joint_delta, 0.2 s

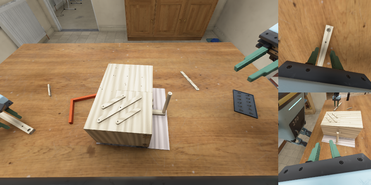R joints 85 57 -25 99 131 -104 123, 431 -277 298, -26 78 -57, 94 33 1, 31. L joints 98 86 -80 103 -94 78 -97, 415 524 47, 0 0 -100, -91 40 0, 38. Torso joints 362. Base. Camera 206 0 497, 62 0 -78, -1 -100 0

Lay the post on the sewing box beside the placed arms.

L495497498498495491503500
